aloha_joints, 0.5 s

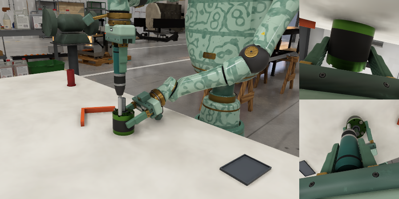R joints 84 0 -81 46 110 -107 94, 581 -25 224, 0 0 -100, -24 -97 0, 35. L joints 41 1 -83 58 -26 -57 -63, 556 -39 42, 91 -17 -37, 18 98 0, 72. Torso joints 381. Base. Camera 1001 544 367, -66 -68 -33, -73 69 3
[0.712, 0.019, -1.446, 1.013, -0.446, -1.003, -1.103, 0.66, 1.465, -0.004, -1.415, 0.806, 1.920, -1.874, 1.635, 0.32, 0.381, 0.000, 0.000, 0.000]

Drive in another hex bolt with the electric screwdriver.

[0.715, 0.018, -1.448, 1.010, -0.443, -0.999, -1.108, 0.57, 1.456, -0.009, -1.416, 0.790, 1.913, -1.866, 1.622, 0.00, 0.381, 0.000, 0.000, 0.000]
